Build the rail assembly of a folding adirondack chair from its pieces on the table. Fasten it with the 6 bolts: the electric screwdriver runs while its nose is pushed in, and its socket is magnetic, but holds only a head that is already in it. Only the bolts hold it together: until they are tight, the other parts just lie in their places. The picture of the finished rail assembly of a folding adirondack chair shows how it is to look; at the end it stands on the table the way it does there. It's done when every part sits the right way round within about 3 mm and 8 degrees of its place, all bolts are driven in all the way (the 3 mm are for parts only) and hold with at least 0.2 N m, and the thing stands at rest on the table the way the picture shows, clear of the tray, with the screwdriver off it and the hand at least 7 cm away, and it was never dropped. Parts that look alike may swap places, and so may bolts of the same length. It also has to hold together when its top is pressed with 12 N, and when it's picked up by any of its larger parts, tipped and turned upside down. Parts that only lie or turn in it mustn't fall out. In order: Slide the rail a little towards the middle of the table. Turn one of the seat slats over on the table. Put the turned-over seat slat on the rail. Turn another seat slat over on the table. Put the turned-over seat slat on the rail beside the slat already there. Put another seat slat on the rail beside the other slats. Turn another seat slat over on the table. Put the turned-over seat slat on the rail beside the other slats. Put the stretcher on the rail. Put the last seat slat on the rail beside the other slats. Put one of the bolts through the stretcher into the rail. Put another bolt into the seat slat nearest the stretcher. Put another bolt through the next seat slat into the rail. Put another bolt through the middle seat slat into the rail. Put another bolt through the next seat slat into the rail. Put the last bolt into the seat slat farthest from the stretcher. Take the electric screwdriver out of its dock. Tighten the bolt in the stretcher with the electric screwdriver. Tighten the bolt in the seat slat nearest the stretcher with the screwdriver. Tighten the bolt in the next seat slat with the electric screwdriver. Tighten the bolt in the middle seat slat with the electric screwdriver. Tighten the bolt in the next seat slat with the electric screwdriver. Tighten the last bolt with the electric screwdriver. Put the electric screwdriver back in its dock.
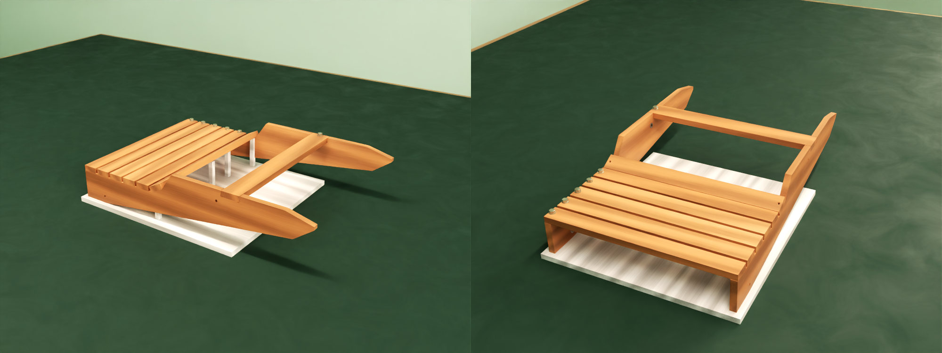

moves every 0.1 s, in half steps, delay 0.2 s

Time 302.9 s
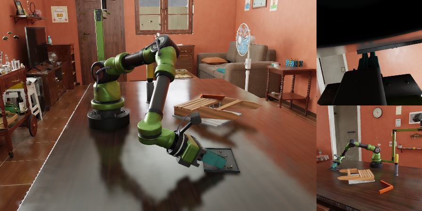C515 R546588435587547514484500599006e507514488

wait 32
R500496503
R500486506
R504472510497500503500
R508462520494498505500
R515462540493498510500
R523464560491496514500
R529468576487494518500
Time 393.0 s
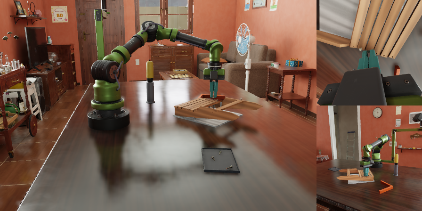C515 R566577581498600492403500524006e491502589

R500504503484500504500
hold
hold
hold
hold
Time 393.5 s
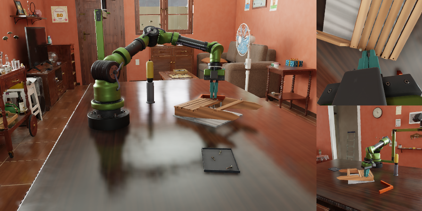C515 R566578581495597478403500524006e492506591

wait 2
R501500501
hold
R501502501
R501504504
R501504504
R500504503
R500506500
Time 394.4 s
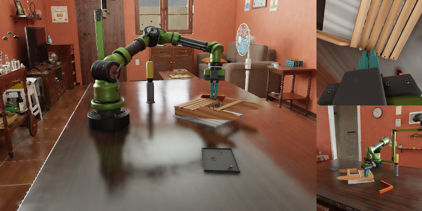C515 R566578582495597478403500524006e493507591

R499506499
hold
R497504497
hold
R499504496
